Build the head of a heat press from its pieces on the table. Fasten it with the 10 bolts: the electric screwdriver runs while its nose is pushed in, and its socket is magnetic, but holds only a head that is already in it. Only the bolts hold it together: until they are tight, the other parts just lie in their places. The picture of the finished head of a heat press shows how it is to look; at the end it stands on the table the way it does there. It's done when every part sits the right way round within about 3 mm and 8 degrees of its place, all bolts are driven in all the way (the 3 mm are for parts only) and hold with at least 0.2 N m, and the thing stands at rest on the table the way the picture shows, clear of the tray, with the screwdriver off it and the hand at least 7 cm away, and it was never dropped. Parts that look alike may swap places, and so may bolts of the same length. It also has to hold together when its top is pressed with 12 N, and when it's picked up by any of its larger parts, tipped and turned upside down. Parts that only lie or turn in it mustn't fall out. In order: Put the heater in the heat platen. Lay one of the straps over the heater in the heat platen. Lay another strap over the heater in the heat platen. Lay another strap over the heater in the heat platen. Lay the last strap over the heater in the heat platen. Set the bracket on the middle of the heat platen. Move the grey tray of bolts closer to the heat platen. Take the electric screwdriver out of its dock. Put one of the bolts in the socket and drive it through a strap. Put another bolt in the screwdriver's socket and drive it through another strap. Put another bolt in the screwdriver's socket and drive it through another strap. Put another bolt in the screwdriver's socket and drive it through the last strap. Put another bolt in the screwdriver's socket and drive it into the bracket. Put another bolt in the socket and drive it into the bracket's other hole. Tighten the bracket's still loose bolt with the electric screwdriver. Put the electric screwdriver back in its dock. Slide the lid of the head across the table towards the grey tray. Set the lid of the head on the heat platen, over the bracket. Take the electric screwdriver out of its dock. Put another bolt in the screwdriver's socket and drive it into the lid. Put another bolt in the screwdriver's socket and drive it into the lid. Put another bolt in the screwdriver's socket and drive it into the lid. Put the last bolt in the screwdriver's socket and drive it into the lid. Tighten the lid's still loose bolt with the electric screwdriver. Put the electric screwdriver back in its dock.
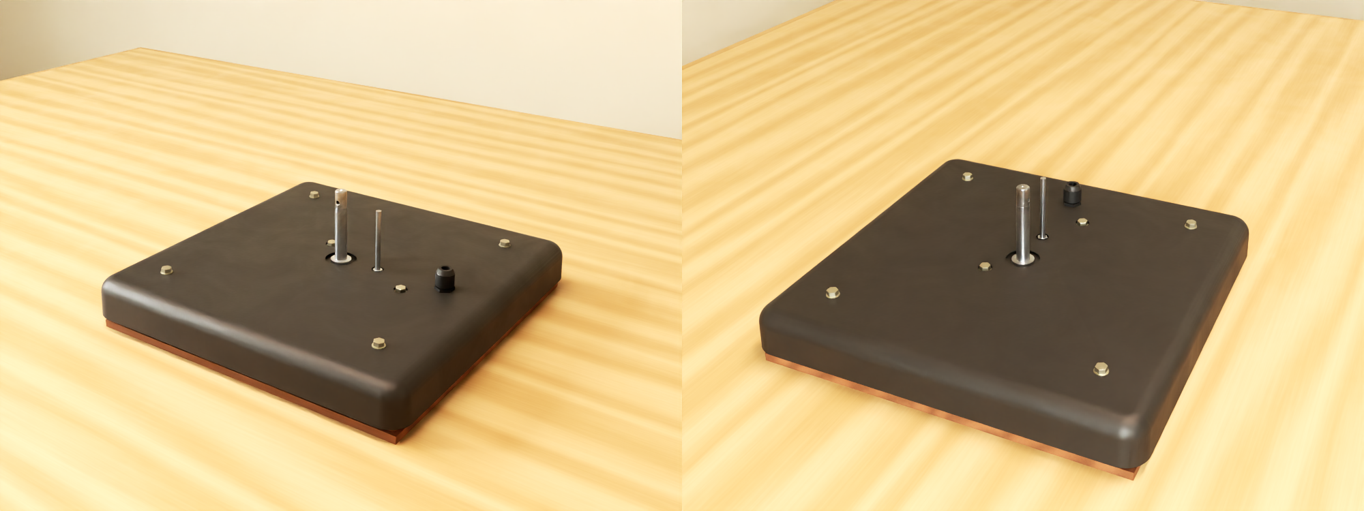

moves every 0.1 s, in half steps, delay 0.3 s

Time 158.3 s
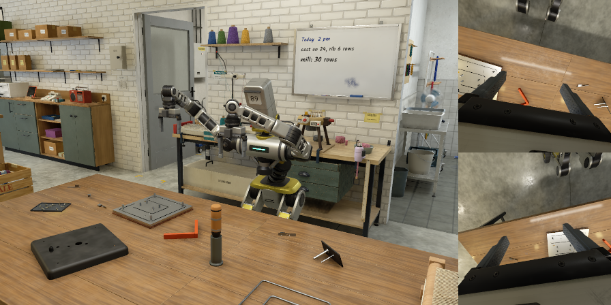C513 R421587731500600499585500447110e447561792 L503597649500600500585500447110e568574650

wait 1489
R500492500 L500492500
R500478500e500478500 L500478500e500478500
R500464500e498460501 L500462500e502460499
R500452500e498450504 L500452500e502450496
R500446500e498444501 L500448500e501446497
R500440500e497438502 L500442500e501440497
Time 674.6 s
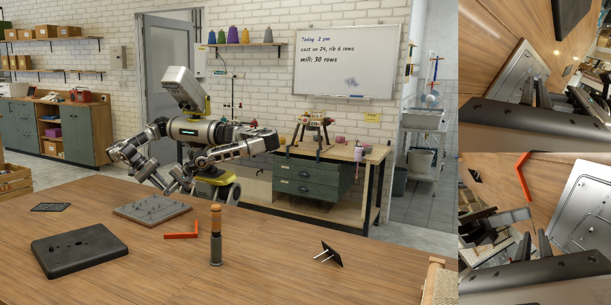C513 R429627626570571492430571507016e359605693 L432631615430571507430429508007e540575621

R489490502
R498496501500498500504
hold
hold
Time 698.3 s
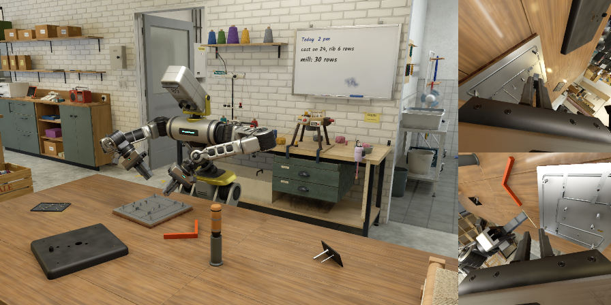C513 R413618632563577489431561540017e350596700 L430633623434575492430435471007e536573619

R481506519520528506500 L494506525514466496500
R480506517520528506500 L494508525516466495500
R482506516520528506500 L493508526515466493500e452500488
R480504517519530507500e489490512 L494508525513466494500
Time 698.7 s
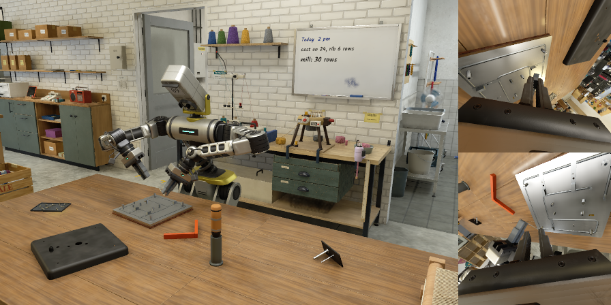C513 R409620635557582489438551560017e347594703 L428635627440578484437441450007e529575616

R479504520519530507500 L496508524513466494500
R480504517516530507500 L494508525514466496500
R480508517516530507500 L494512525514466496500
R480506517516532507500 L493510526513466494500
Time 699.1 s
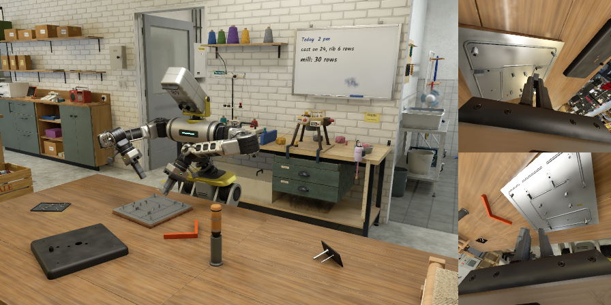C513 R404621640549586490455536582017e345593706 L427637634449583478453451427007e519576613

R482504516515532505500 L494508528513466494500
R479504516515532505500 L495508527516466495500
R480506517516532507500 L494508525516466495500
R481506519516532507500 L493508526513466494500
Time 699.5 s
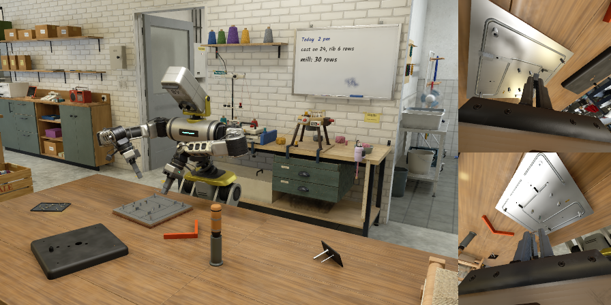C513 R400622644543590489475523594017e342590710 L426639639459588474473461412007e507578612

R478506518515532505500 L494508528513468494500
R477506517515532505500 L495508529513468494500
R480504517513532506500 L495508529514466496500
R483504518513532506500 L495508529514466496500
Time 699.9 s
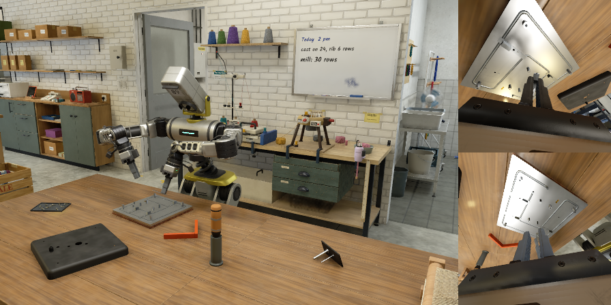C513 R395623648536593490499511599017e341589713 L425641645470592475496472404007e496580612

R482506516513534506500e493486516 L495508527513466494500
R480506517510534505500 L494512528513466494500
R481504519510534505500 L493512530514466496500
R481506519510534505500 L493510530514468496500
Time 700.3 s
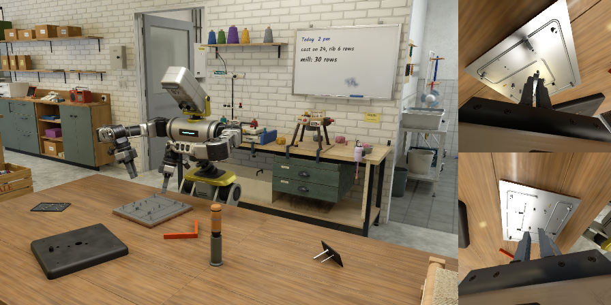C513 R391624651531595491520502598017e339587717 L424643651478595477517481403007e487583614

R480504517509534504500 L494508528513468494500
R478504518509534504500 L495510529513466494500
R480504517509534506500 L493508530514466496500
R480504517509534506500 L493508530514468496500
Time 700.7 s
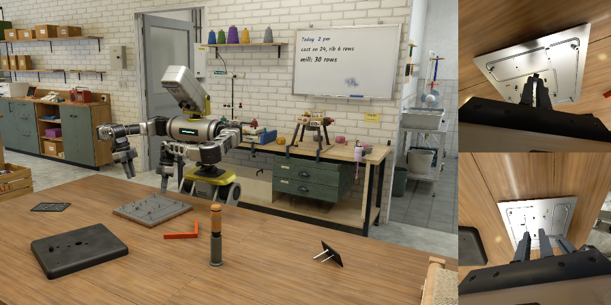C513 R387626655524597492549495587017e338585721 L422645658489598484544490411007e480587616

R481504519509534504500 L493506530513468494500
R480504517509534504500 L493510530513468494500e482514509
R480504517509534506500e495492515 L494516528512470497500
R480504517508534505500 L496524519510476496500
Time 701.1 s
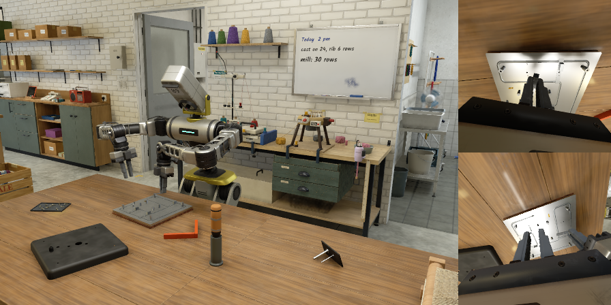C513 R383627659519598492568492573017e337584725 L421647664495599491563496422007e475592619

R481504519508534505500 L498530508
R481506519508534505500 L498528501
R480506517505536504500 L500516500501500502500
R480506517505536504500
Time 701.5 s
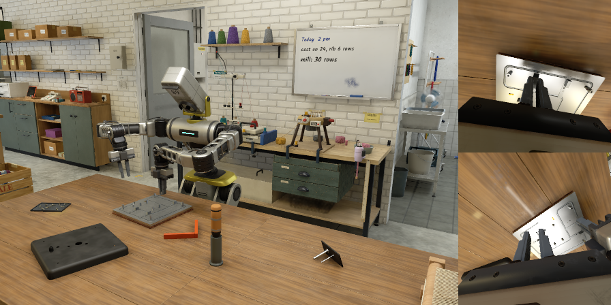C513 R378628663514599494587491549017e336583729 L420651670500600500579499439007e472596621

R483504518505534504500
R484502515503534505500
R482504516503536505500
R480504517505536504500
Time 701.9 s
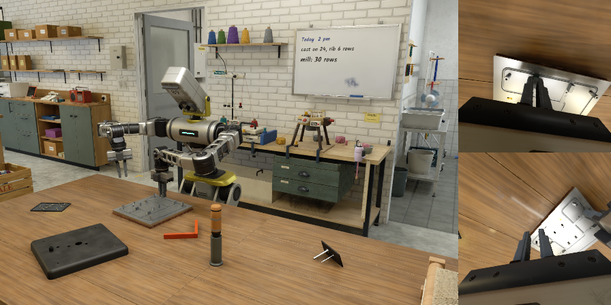C513 R373629667509599495597492523017e335583733 L419654670500600500579500439007e473598621

R480506517505534504500
R480506517505534504500
R482504516505536504500
R484502515503532505500e500492514
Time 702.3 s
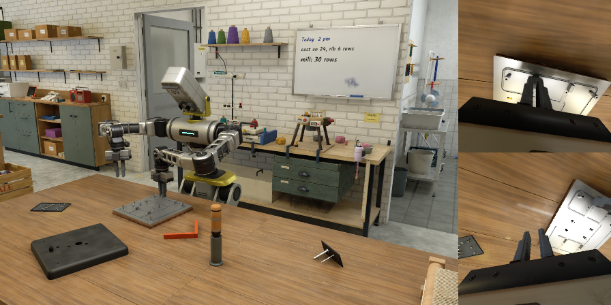C513 R369630671505600496600495495017e335583737 L419654670500600500579500439007e473598621

R487504513503526505500
R492504510502518503500
hold
hold
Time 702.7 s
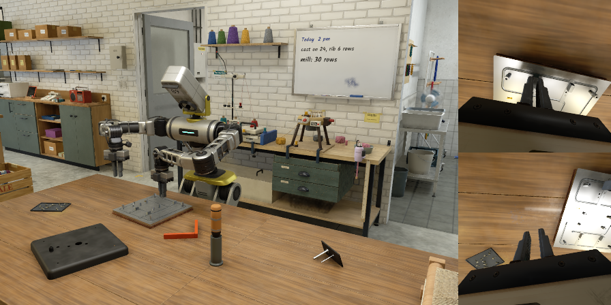C513 R365630675501600499595499470017e334583740 L419654670500600500579500439007e473598621

hold
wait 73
L500506500
L499514498
L499516498
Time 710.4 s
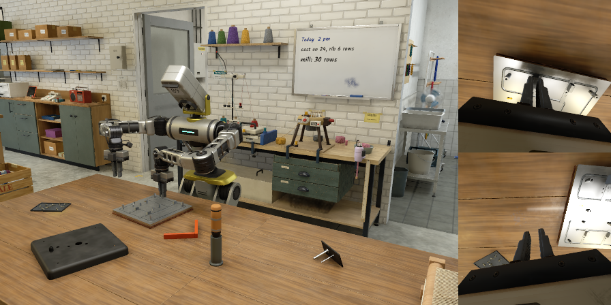C513 R364631675500600499594500465017e334582741 L419654670500600500579500439007e473598621

L501514497499500498500
L502510499
hold
hold
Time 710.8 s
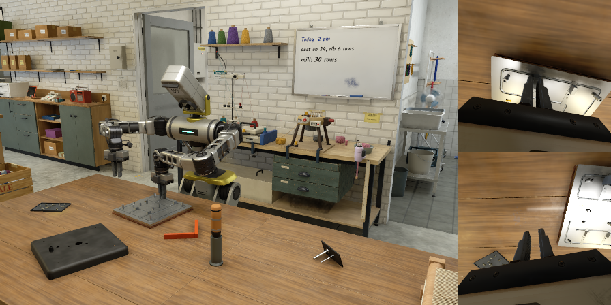C513 R364631675500600499594500465017e334582741 L419657670500600500579500439007e473599621

hold
L500500500500500500500
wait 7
L500500500500500500514
L500500500500500500510
hold
hold
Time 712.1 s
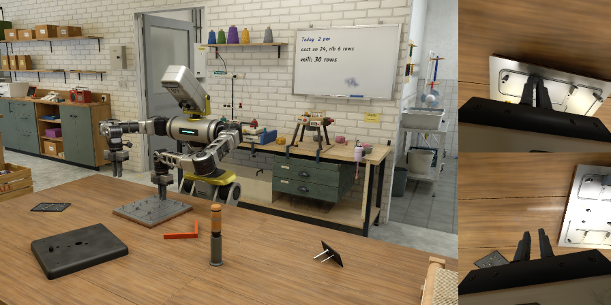C513 R364631675500600499594500465017e334582741 L419658669500600499579500439007e473599622

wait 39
E507499
E530497
E562493
E591490
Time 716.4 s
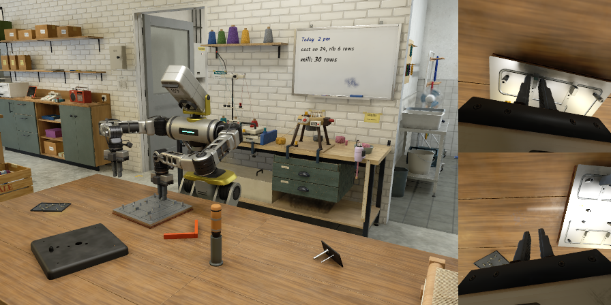C513 R364631675500600499594500465017e334582741 L419658669500600499579500439017e473599622

E606488
E602488
E579491
hold
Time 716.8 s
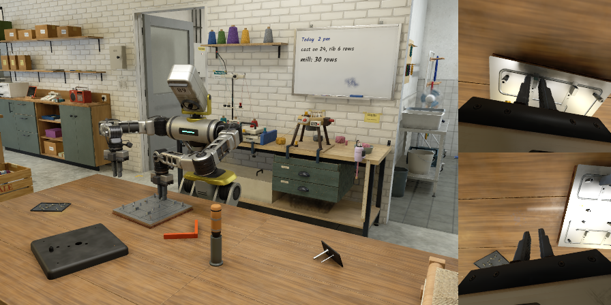C513 R364631675500600499594500465017e334582741 L419658669500600499579500439017e473599622

hold
hold
hold
hold
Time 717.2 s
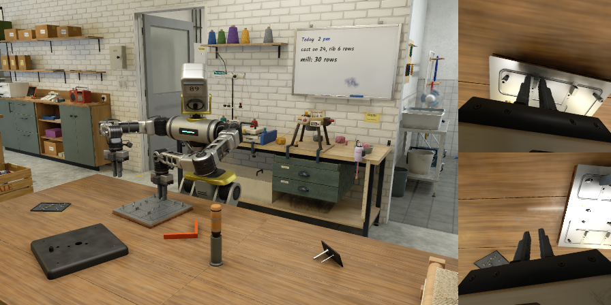C513 R364631675500600499594500465017e334582741 L419658669500600499579500439017e473599622

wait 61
L500496500
L500480500
L500460500500500500505
L500440500
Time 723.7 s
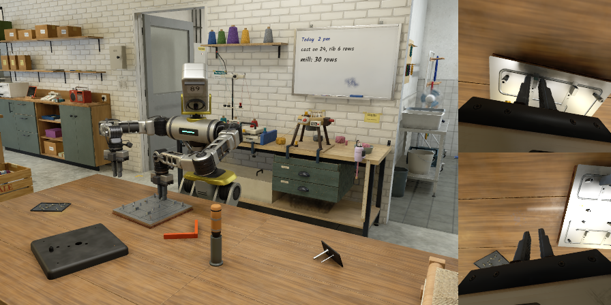C513 R364631675500600499594500465017e334582741 L419658669500600499579500439017e473599622

L506430494
L529436480498496498500
L552452461496492496500
L569476448494490496500
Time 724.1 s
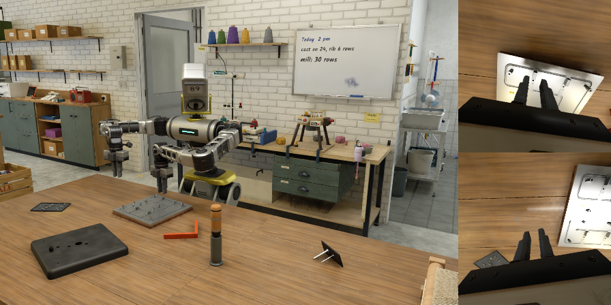C513 R364631675500600499594500465017e334582741 L419647669500600499579500439022e472595621

L577494442492488496503
L579500438492486496500
L579502438492486496495
L579504440492488494500
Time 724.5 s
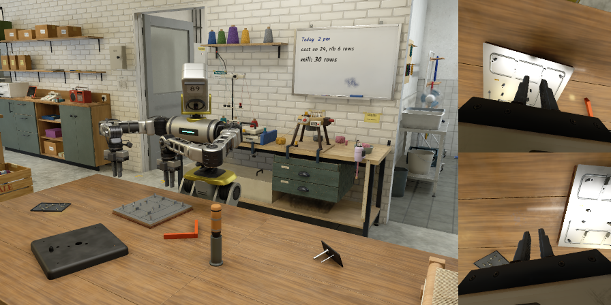C513 R364631675500600499594500465017e334582741 L429639662502600497582497443022e482589616

L579504440492488494500
L579504440494488496500
L579504440494488496500e603484513
L581504440492486494500
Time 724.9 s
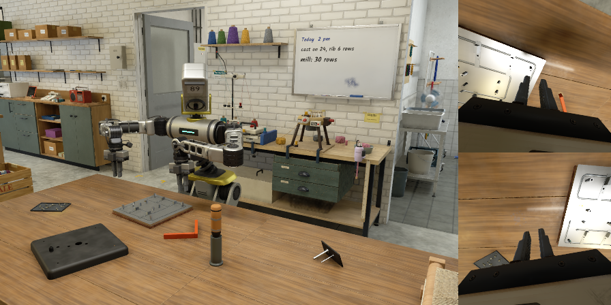C513 R364631675500600499594500465017e334582741 L449639646506599491588490453020e503588612

L581502438492486494500
L581502436492488496500
L581502438492488496500
L579502438492488494500
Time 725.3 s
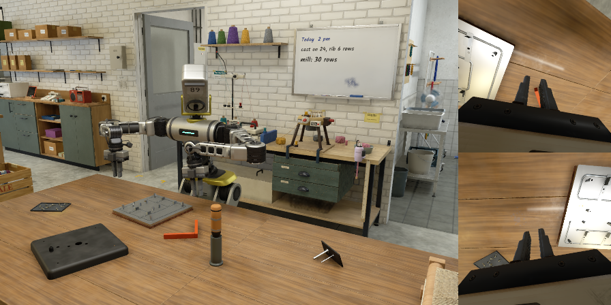C513 R364631675500600499594500465017e334583741 L467640633511598486592485463020e527586615

L579504438492488494504
L579504438492486496500
L579502440492486496500
L577502438492488496497
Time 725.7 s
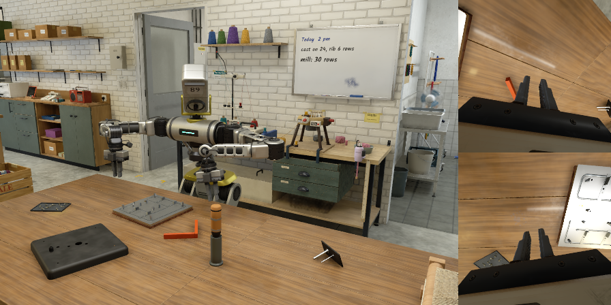C513 R364631675500600499594500465017e334583741 L485641619516597482594480472020e547584625

L575502438492488496500
L577500438492488496500
L579500438492488496500
L583500438492486496500
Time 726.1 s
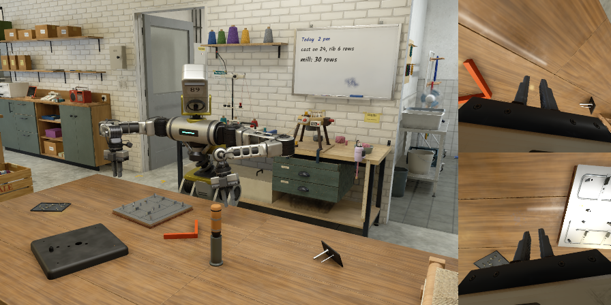C513 R364631675500600499594500465017e334583741 L503641605520596479596476483021e560583636

L583500440492486496500
L583500440492488494500
L581500438492488494500
L579502440492488496500
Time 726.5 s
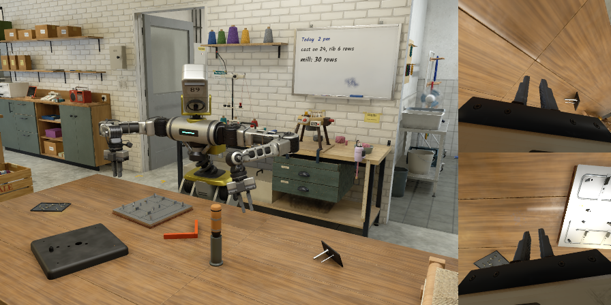C513 R364631675500600499594500465017e334583741 L521641591526594476596472494021e566581644

L577502442492488496500
L579500442490488495500
L579498440490488495500
L577498438492486496500
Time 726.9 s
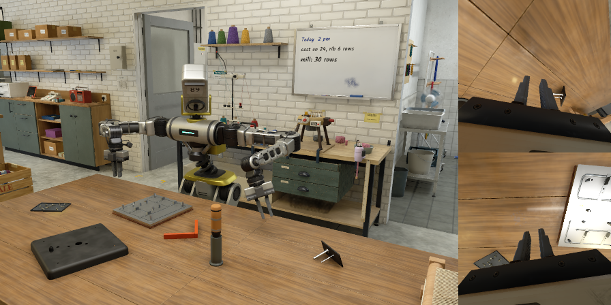C513 R364631675500600499594500465017e334583741 L539642578531591474595469505021e568581647

L575500438492488496500
L577504438492488496500
L579504440492488496500
L573502442492488496500e474502467
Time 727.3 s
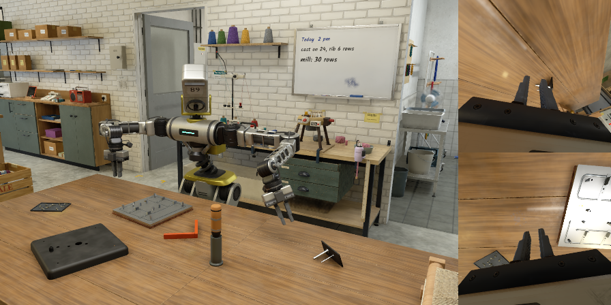C513 R364631675500600499594500465017e334583741 L557642565537589472593466516021e567581645

L565500447492490496500
L548500460494492496500
L529500474496494498500
L513498487
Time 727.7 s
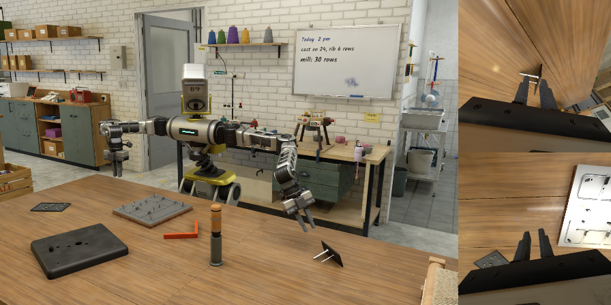C513 R364631675500600499594500465017e334582741 L574642552542586471590465527021e562583639

hold
hold
hold
hold
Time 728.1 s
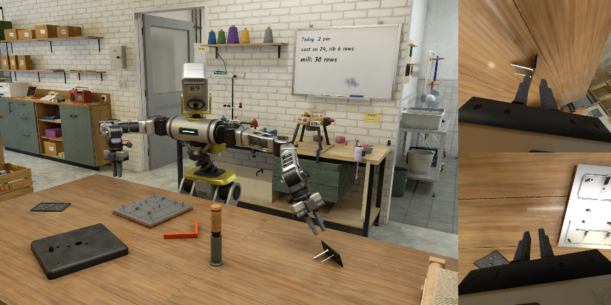C513 R364631675500600499594500465017e334582741 L581642547544585471588464530021e558584634

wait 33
L500504498500500500497
L506518496
L510532497500500500497
L512536495
L512534493
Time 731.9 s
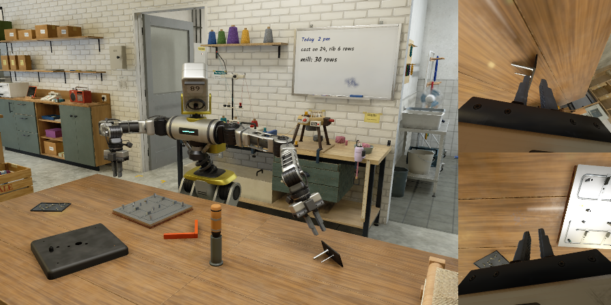C513 R364631675500600499594500465017e334582741 L580642547544585471588464530019e558584634

L512526493
L510518497
L504508498
hold
